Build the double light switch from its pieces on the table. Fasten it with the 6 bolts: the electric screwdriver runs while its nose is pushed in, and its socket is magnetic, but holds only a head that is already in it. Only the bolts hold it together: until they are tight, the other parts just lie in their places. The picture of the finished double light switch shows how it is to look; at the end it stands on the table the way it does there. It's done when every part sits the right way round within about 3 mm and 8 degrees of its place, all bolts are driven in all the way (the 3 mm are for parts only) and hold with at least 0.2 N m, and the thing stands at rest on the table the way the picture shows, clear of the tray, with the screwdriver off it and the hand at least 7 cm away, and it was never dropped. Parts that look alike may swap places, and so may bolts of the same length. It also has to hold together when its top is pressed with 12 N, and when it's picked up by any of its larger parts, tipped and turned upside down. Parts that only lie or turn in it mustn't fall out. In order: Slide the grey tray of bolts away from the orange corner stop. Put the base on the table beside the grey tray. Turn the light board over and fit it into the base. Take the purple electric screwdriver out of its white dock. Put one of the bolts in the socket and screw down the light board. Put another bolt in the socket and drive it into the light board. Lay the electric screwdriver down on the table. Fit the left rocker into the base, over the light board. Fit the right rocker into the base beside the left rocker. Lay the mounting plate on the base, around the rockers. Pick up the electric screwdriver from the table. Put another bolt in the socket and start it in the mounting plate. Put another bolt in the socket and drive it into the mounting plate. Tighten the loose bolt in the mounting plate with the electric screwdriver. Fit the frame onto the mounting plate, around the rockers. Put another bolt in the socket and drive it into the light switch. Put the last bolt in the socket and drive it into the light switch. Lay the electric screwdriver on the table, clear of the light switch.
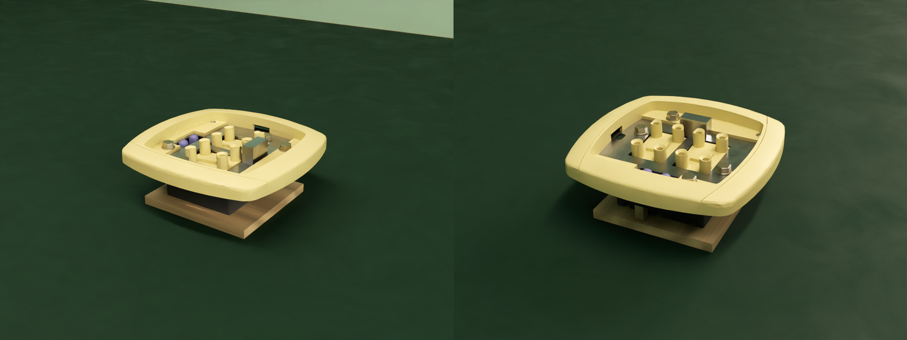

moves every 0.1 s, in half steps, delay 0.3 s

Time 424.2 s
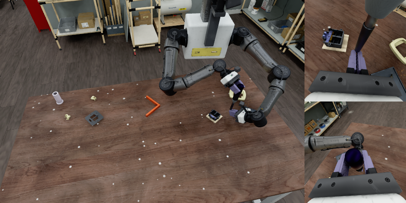C548 R622700449560542432425499434037e522718475 L624752449441549564574499568003e693703484

L504496499502468501500
L501496498501468502500
L501496498499468502500e540494526
L500496500499466502500
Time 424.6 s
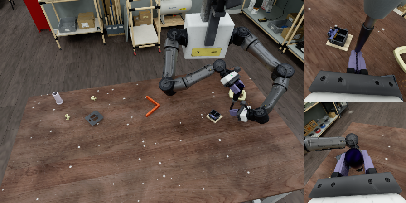C548 R623700449560542432425499433037e522718475 L624751450428549549556499583001e703704490

L499496502502466501500
L499496502502468501500
L499498502499468502500
L501498502499468502500
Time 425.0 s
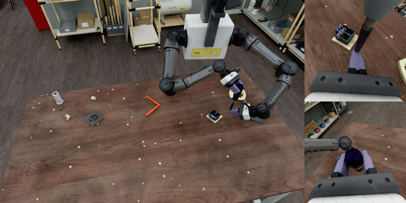C548 R622700449560542432425499434037e522718475 L624751450418549530534500594000e711703496

L503498503500468500500
L504498501500468500500
L502498499499468502500
L501498498499468502500e516482515
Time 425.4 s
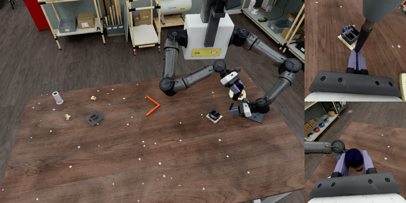C548 R622700449560542432425498433037e522718475 L623751451413549509510500599003e717702502

L498500499500466500500
L498498499500468500500
L498498499
L500498500500502500500
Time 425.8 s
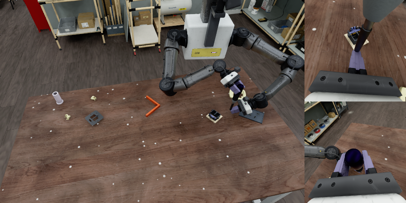C548 R622700449560541431425498434037e522718475 L623751451413548487486500599000e721698505

L500498500500510500500
L501498498500512500500
hold
hold
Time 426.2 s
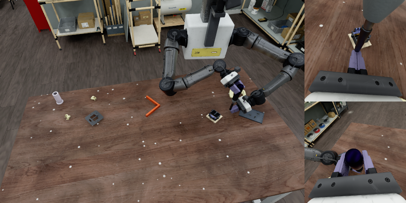C548 R622700449560541431425498434037e522718475 L623751451415548480477500597000e722697506

hold
hold
hold
hold
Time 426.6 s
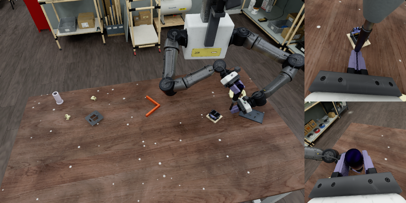C548 R622700449560541431425498434037e522718475 L623751451414548484481500598002e721698505

hold
hold
hold
hold
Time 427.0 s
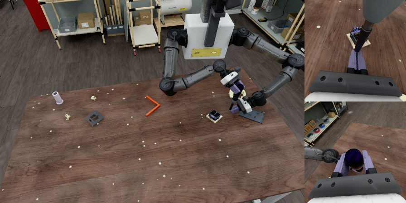C548 R622700449560541431425498434037e522718475 L623751451414548484481500598002e721698505

hold
hold
hold
hold
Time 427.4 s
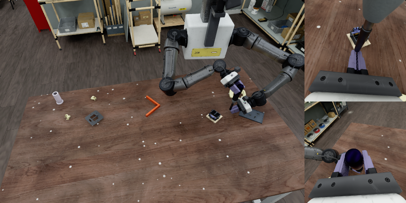C548 R622700449560542431425498434037e522718475 L623751451414548484481500598002e721698505

hold
hold
hold
hold
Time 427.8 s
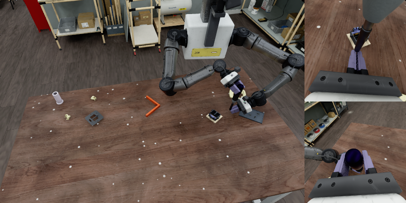C548 R622700449560542431425498434037e522718475 L623751451414549484481500598002e721698505

hold
L500500500500500500515
L500500500500500500510
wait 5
R494496498
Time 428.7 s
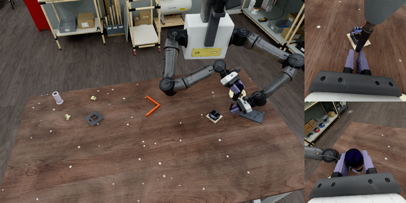C548 R622700449560542432425499434037e522718475 L623751451414548484481500598012e721698505

R484496497
R464496494 L502500499
R446496491
R429498488 L502500501
